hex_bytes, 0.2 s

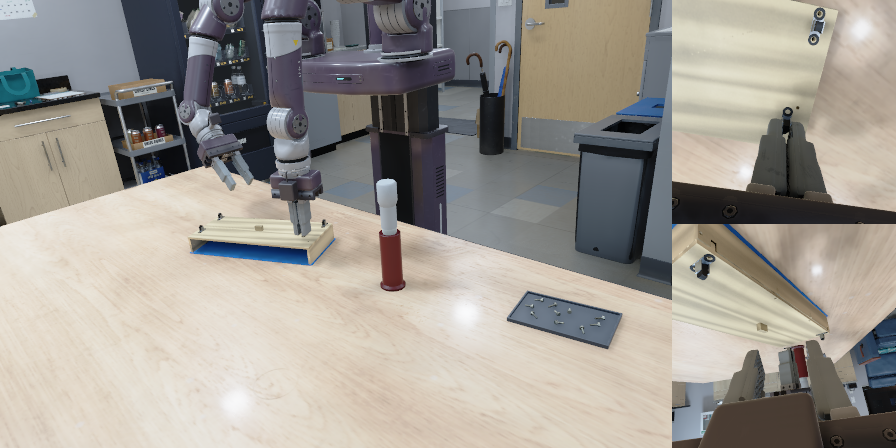R -271 357 1176, 49 69 -53, 73 0 68, 40. L -113 414 982, 0 100 0, 92 0 -38, 6. Base. Camera 487, -4 39 92, 99 10 0

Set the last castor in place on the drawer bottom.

80080080080080080093980880E80B800800800F41800800800
